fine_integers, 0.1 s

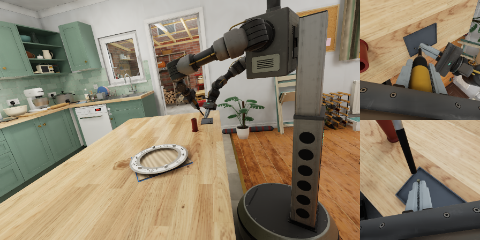R 560 -75 48, 11 60 -79, 98 -18 0, 2. L 575 17 167, -10 -56 -82, 3 -83 56, 30. Base. Camera -186 1061 440, 65 -71 -28, -76 -63 -15
56022,-7515,4811,-20216,-16892,-6970,168,57476,1725,16667,25436,-37,-1434,3019,0,0,0

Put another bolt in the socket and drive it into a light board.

55992,-7474,4863,-20215,-16897,-6977,0,57493,1390,16048,25451,-12,-1377,133,0,0,0
